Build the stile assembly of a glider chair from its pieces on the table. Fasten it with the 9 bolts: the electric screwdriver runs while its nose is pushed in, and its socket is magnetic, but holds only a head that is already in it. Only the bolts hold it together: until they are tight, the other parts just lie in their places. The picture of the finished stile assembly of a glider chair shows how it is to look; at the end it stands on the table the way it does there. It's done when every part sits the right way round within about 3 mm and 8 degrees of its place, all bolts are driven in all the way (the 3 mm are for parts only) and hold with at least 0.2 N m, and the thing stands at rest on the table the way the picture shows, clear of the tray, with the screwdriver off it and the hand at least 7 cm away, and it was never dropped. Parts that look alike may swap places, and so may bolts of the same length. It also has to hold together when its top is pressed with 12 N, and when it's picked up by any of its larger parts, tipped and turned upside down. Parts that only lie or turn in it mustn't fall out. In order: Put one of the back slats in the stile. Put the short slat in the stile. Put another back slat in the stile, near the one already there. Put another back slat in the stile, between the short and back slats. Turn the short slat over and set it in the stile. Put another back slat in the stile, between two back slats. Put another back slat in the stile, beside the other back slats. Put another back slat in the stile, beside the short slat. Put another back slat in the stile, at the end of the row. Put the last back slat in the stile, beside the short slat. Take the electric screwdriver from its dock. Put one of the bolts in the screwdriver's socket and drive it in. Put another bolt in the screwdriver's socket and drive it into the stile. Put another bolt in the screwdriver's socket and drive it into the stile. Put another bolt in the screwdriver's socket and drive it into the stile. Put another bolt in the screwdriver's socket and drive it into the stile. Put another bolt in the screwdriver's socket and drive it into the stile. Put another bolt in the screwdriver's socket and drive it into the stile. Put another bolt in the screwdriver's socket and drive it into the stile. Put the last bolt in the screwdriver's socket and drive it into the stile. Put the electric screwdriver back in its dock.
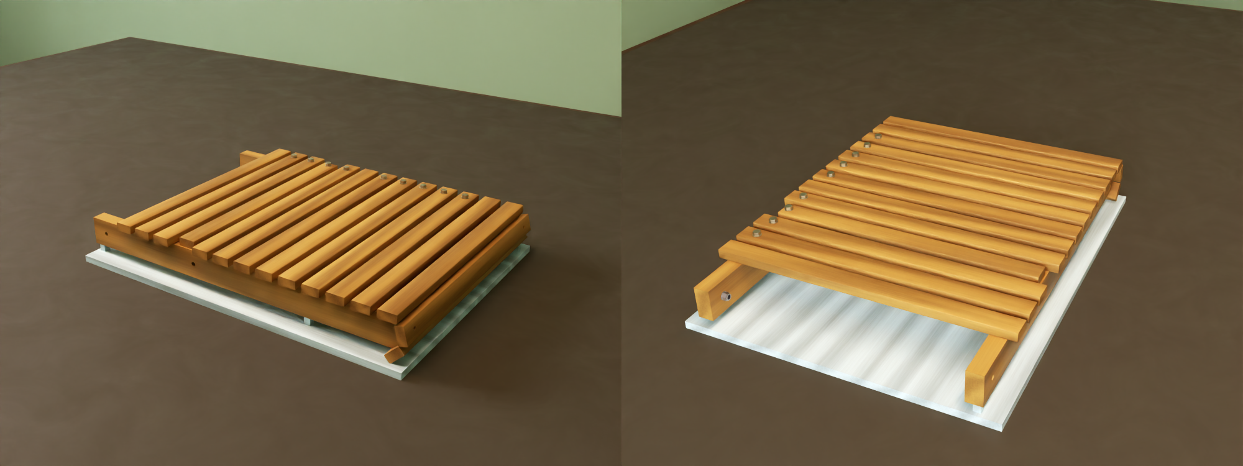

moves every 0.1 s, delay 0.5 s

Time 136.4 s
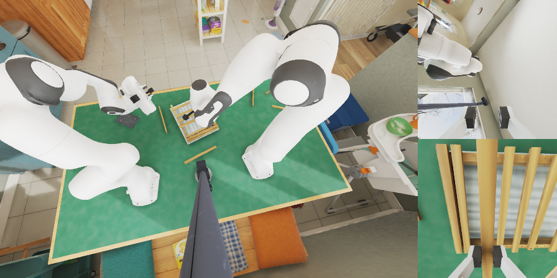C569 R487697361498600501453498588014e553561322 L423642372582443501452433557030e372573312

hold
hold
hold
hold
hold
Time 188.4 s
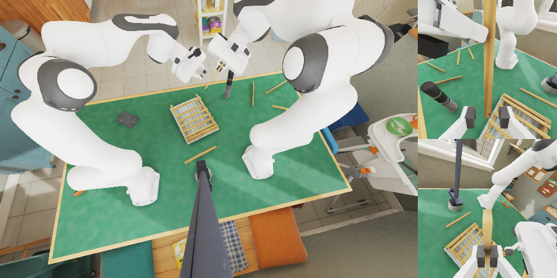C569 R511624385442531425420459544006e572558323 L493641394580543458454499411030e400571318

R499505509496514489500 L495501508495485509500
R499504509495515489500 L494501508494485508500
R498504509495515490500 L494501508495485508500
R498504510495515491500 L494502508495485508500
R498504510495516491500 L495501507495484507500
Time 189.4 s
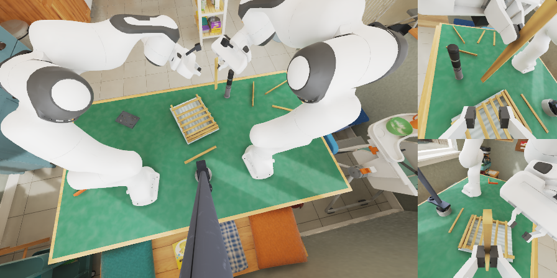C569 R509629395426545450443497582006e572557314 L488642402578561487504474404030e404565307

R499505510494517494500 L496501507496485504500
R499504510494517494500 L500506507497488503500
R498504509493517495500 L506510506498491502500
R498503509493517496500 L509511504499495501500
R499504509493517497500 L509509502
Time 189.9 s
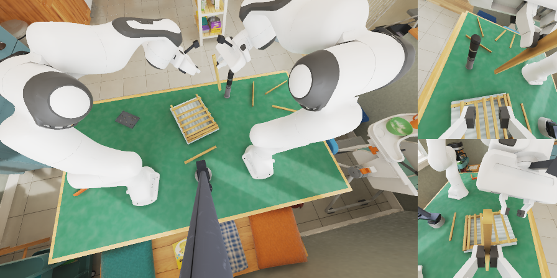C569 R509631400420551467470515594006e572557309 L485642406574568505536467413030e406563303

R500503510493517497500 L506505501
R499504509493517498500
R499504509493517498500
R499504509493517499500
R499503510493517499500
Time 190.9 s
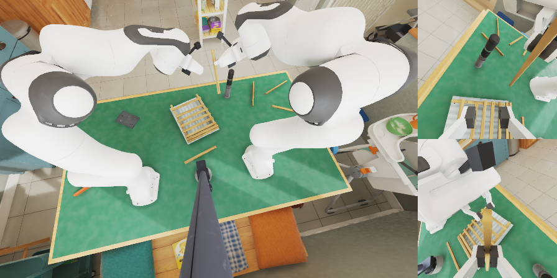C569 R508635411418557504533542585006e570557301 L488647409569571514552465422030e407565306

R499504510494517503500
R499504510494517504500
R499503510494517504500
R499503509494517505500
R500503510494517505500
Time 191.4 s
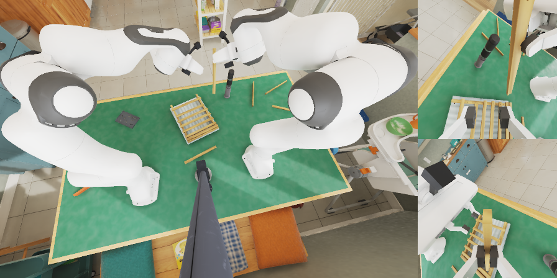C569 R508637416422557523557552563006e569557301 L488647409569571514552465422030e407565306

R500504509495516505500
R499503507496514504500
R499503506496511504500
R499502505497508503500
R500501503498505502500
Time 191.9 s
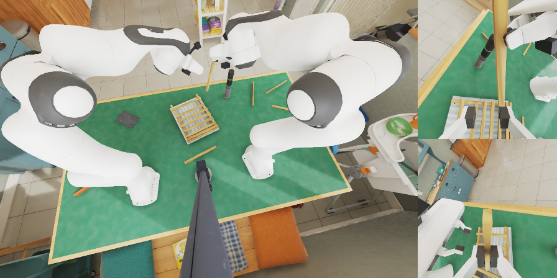C569 R508639421427555541568564536006e568557303 L488647409569571514552465422030e407565306

hold
R500500501500501500500
hold
R500500500
hold
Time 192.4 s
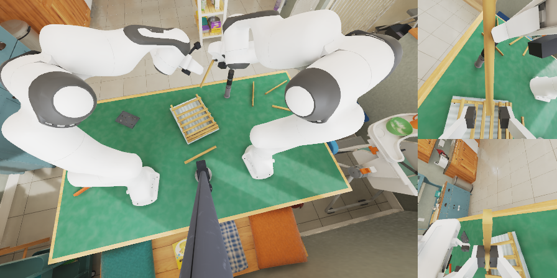C569 R507641424433554552569570516006e567557306 L488647409569571514552465422030e407565306

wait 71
L502502500500500500494
L506506501
L510510502
L513513503501500500504
L513513502501500500500
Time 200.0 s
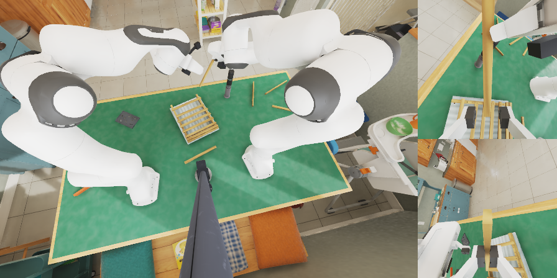C569 R507641425434554553569571515006e567557306 L488647409569571514552465422030e407565306

L510510502
L507506502
L506505501
L504504500
hold
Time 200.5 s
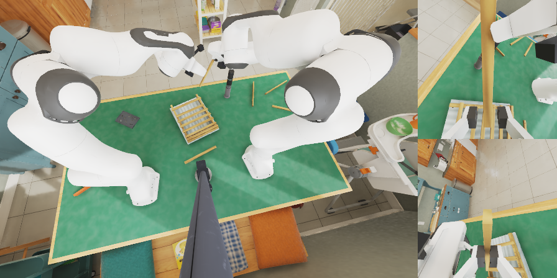C569 R507641425434554553569571515006e567557306 L493652410569571514551465422024e408567311

hold
hold
L500500500500500500475
hold
hold
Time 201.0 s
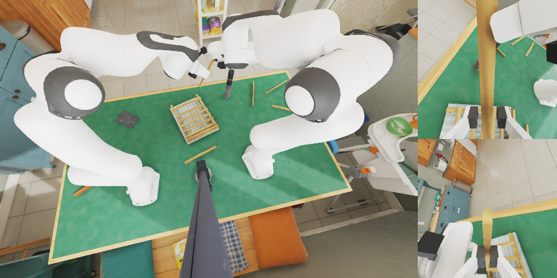C569 R507641425434554553569571515006e567557306 L496655411569571514552465422024e409569314

hold
hold
hold
hold
hold
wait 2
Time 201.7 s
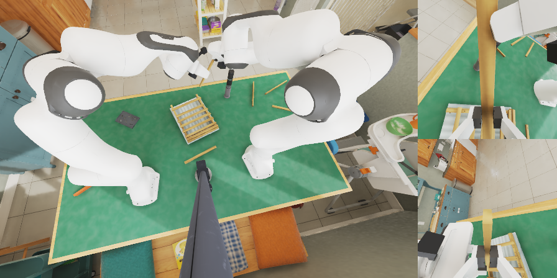C569 R507641425434554553569571515006e567557306 L495655411569571514552465422014e409569314

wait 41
R500500500500500500516
hold
hold
hold
hold
R504498497
R509494494
R515490490
R520489488499500500540
R528496490497502500540
R536506495494504499540
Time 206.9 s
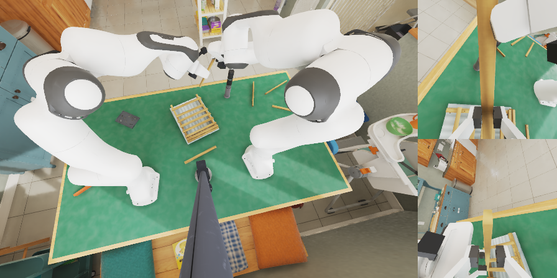C569 R507641425434554553569571515022e567557305 L496655411569571514551465422014e409569314

R542516500492505499540 L498503497500501502500
R545522502492505499534 L495507493500501504500
R547526503491506498500 L490514485500502507500
R547526503491507498500 L486521478499503511500
R547525503491507499500 L482527472499503515500
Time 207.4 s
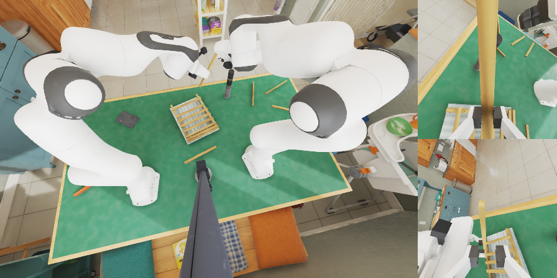C569 R519638420435555552570571511029e570558294 L495655411569571514552465422014e409569314

R548526503491507498500 L479531469499504517500
R547526503491507498500 L478532467499505518500
R547526502492508498500 L477533466499505518500
R548525503492508498500 L477532466499505518500
R548525503492508498500 L476532467498505518500
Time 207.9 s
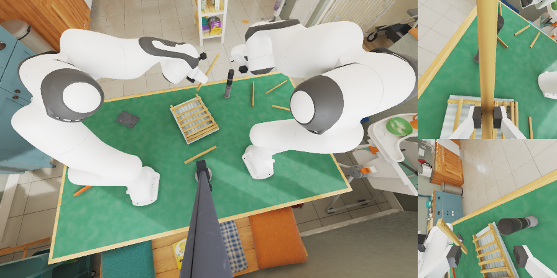C569 R543650421442565550571570493070e571557299 L491662403560579511553471420014e410567309

R548525503492508498500 L476532466497505518500
R547526503492508498500 L477531466497505518500
R547526503492509498500 L479529469498505516500
R547526503493509497500 L482528473498504514500
R547525503493509497500 L487526479498503510500
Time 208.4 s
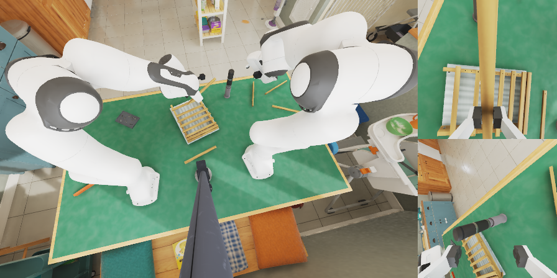C569 R568663422450574546571565472070e574557310 L478679386533594506552488416014e413564303

R548525503493509497500 L492524486498502507500
R548524503493509497500 L495522494
R548525503493509498500 L498523498
R548525504494509497500 L499520499500500500500
R547526503494509497500 L500515500
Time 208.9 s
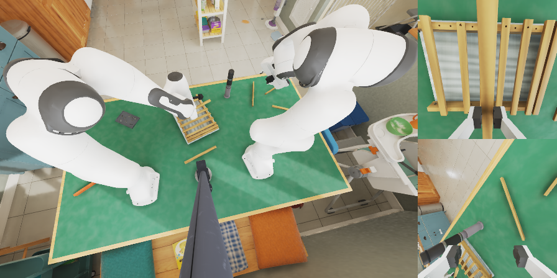C569 R594677424460582541567557453070e581559325 L467695370505600501547499412014e415565303

R545524503494509497500e520515525 L500508501
R544523503495509497500
R534523503496507497500
R522524502498505498500
R511521501
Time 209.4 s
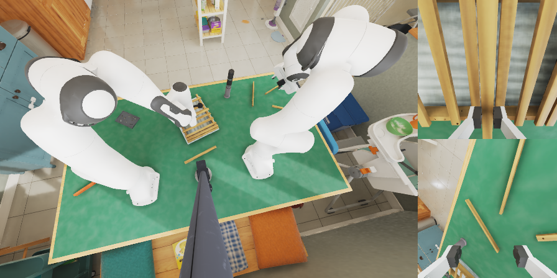C569 R619690425470588536561547436070e590565341 L465706367500600500546500411014e418569311

R504516501500501499500
R500509501
R499504500500500500500
hold
hold
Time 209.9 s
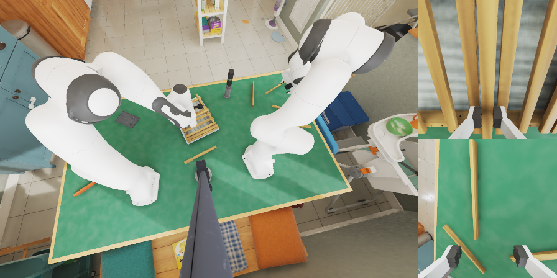C569 R637703426477592532553539425070e598573351 L466708367500600500546500411014e418569311

hold
hold
hold
hold
hold
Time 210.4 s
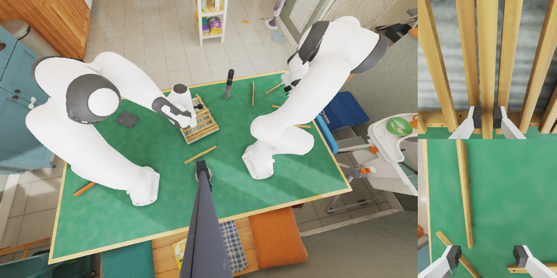C569 R638707426478592532553539425070e599574353 L465708367500600500546500411014e418569311

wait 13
L501502500500500501500
L501505499
L501506499
L500505500
hold
hold
hold
hold
hold
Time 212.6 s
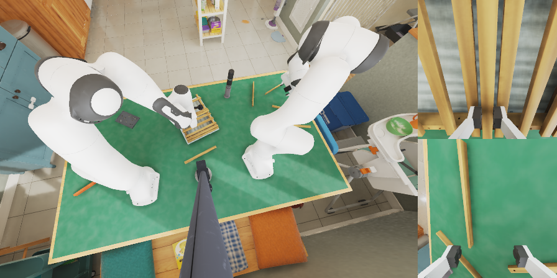C569 R638707426478592532553539425070e599574353 L466710367499600500546500411014e419570313

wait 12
L500500500500500500514
L500500500500500500505
hold
hold
hold
L500497500
L500493499500500500515
L499488499
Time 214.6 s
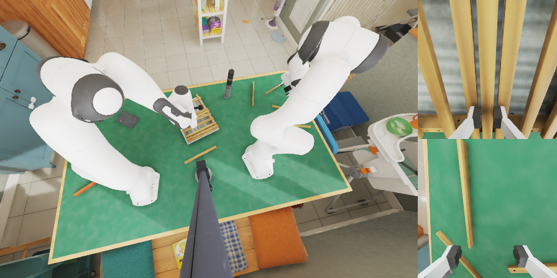C569 R638707426478592532553539425070e599574353 L466710367499600500546500411019e419571313

L498485499
L497480500
L496476498
L496478498
L498485498
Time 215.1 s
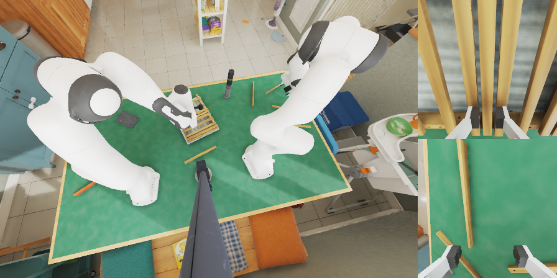C569 R638707426478592532553539425070e599574353 L466707367499600500546500411032e418569311

L499493499
L500497500
hold
hold
hold
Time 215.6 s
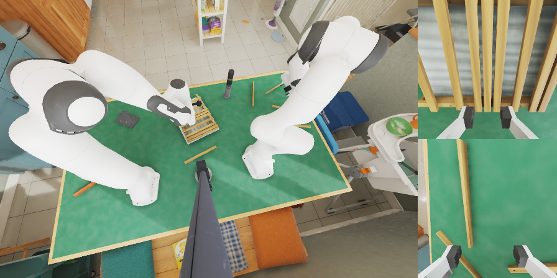C569 R638707426478592532553539425070e599574353 L464697366500600500546500411034e415564302

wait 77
L500501504500500500494
L500503511
L499505521
L499508530
L500511533
L501513530500501499500
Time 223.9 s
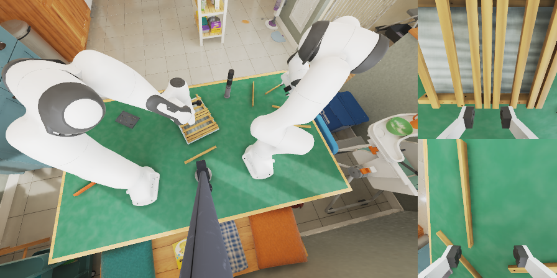C569 R638707426478592532553539425070e599574353 L464696366499600500546500411030e415564301

L500516522
L499520512
L500520503
L501515500
L500511500
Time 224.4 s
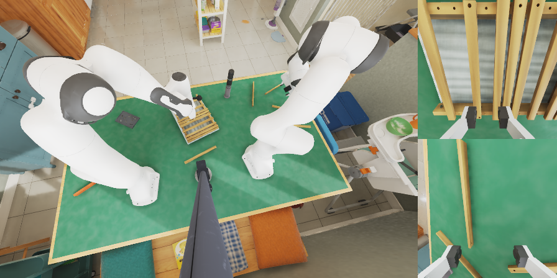C569 R638707426478592532553539425070e599574353 L464701381500600499545499411028e416570313

L500509500
L500506500
hold
hold
L500500499500500500472
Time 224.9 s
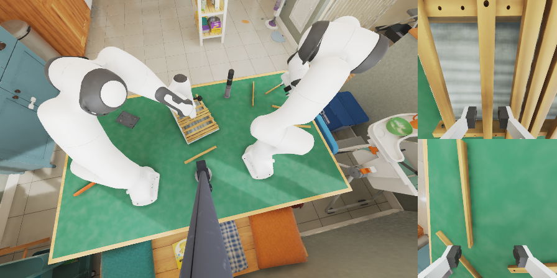C569 R638707426478592532553539425070e599574353 L464710384500600500545500411028e417575320

hold
hold
hold
hold
hold
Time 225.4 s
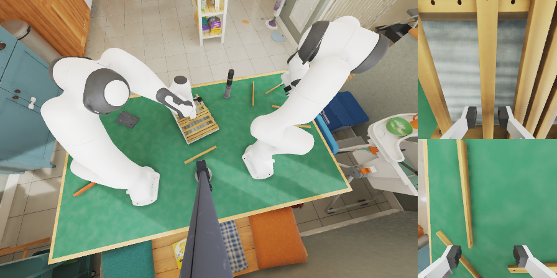C569 R638707426478592532553539425070e599574353 L464711384500600500545500411024e418576321

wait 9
R500500500500500500460
R496497500499499501500 L500495500
R490494499498499502500 L500488500
R479488497498498504500 L500480501
R469484495496496507500 L499474501
R460478496495495509500 L495470501502501498500
R455476495494495510500 L491469500503502495500
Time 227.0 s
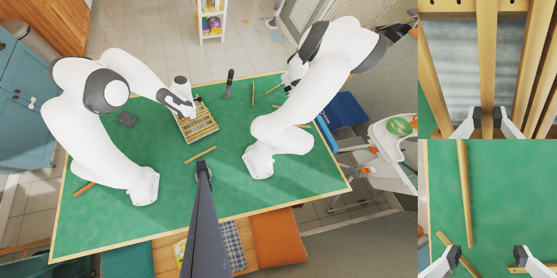C569 R638707426477592532553539425060e599574353 L464711384500600500545500411014e418576320

R453474495493494510500 L484465501505503491500
R452475495493493511500 L478458503508504488500
R452474495494494511500 L474455504510504486500
R452475494494494511500 L475456503510504486500
R452474494494494511500 L478458503510504486500
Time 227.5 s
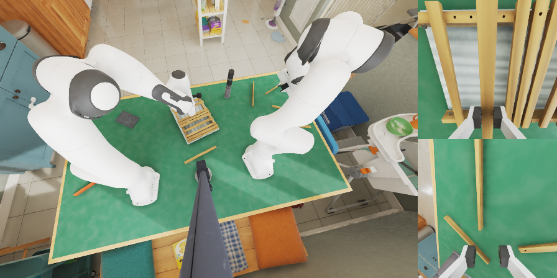C569 R622698425466591524553540426030e592567345 L463699384502600502544501410014e413568311

R451474494493494511500 L481458504511505486500
R451474494493494511500 L484459505511505486500
R451473494493493512500 L488461505511504485500
R451472495494493512500 L492463506511504485500
R451472495494494512500 L494464507512504486500
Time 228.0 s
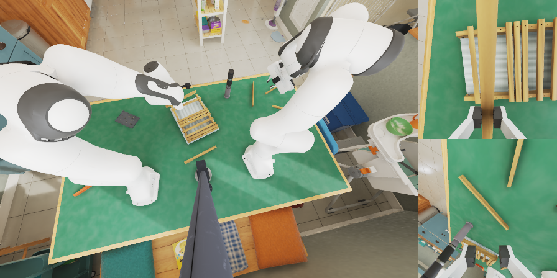C569 R597685422447584510553542427030e586562336 L451676385527595517538506408014e409559288

R451472495494494512500 L496466508513504486500
R453473496493494511500 L500469508513504485500
R453473496493494511500 L503472509513504485500
R452474495494494512500 L506474510513504486500
R452473495494494512500 L509476510513503486500
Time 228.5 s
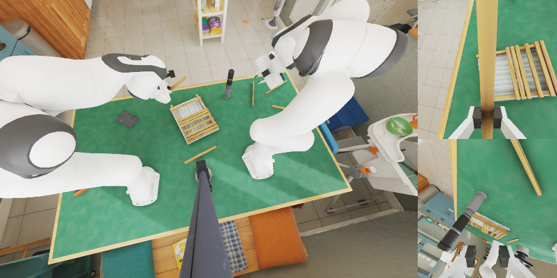C569 R571671419432573494553544427030e581560330 L444656388552579533533517407014e407557272

R452473495494494512500 L512478510513502486500
R452472496494494512500 L515480511514502486500
R452473496494495512500 L519483512514502486500
R452473496493495512500 L521486512514502486500
R453473495493495512500 L523487512514502487500
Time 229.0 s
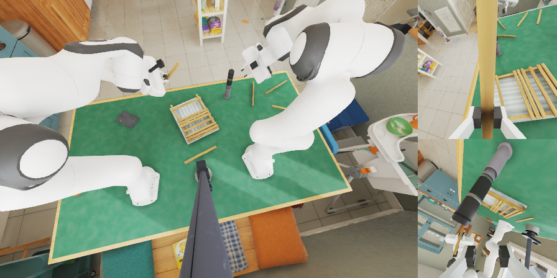C569 R546657416420556478552546428030e578559329 L446640393572553545532531411014e405557269

R453473495494494512500 L523489512512501488500
R453472495494494512500 L521492510510501490500
R452473495494495512500 L517495508508501492500
R452473496494495512500 L511498505505500494500
R453473495494495512500 L506499502503500496500
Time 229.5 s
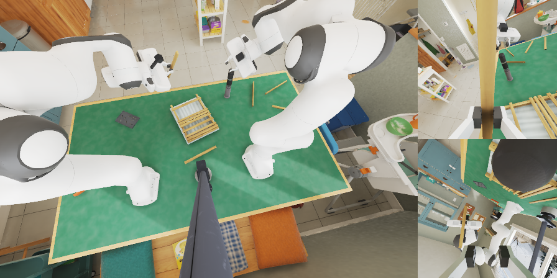C569 R520642413414536465550547427030e575560331 L455630399583521552539545419014e404557275

R455474496494496511500
R459478495495496510500
R466485493496497507500
R474492492498499504500 L500500500
R482496493
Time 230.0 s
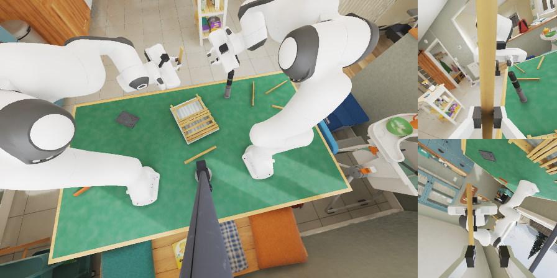C569 R495628410413514453548549427030e571562336 L464627403585501553546550426014e405557282

R490499495
R497500498
hold
R500500500
hold
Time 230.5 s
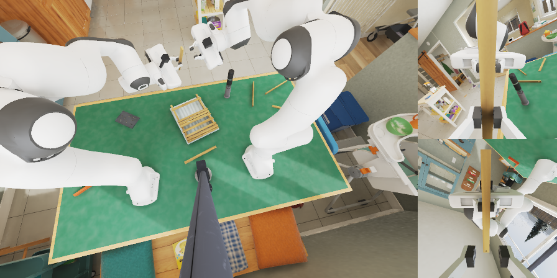C569 R477620406415501447546550427030e567563339 L464627403585500553546550427014e405557282

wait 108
R500500500500500500495
R496500498
R491500495
R486500491
R484500490
R485500490
R489500492499500499500
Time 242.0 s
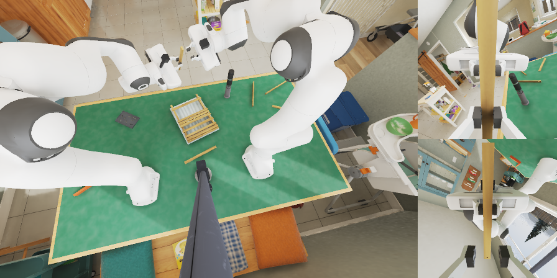C569 R475619406415500448545550426030e567563339 L464627403585500553546550427014e405557282

R492500495
R493500496500500500500
R496500497
hold
R500500500
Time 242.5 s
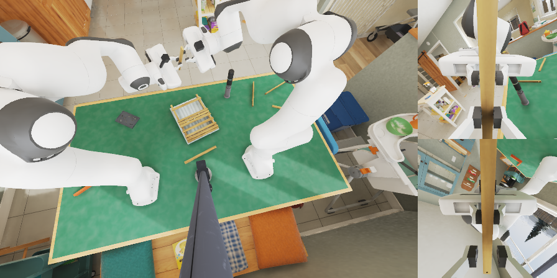C569 R468620401415500447546550426025e566563337 L464627403585500553546550427014e405557282

R500500500500500500475
hold
hold
hold
hold
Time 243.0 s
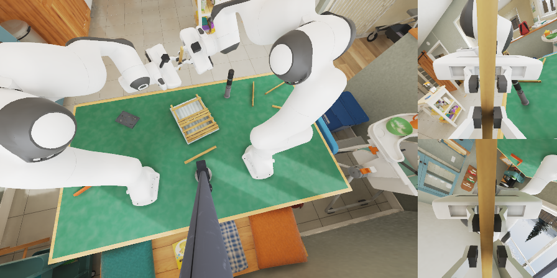C569 R466620400415501447546550426025e565563337 L464627403585500553546550427014e405557282

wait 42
L500500501500500500516
hold
hold
hold
hold
hold
L499500498
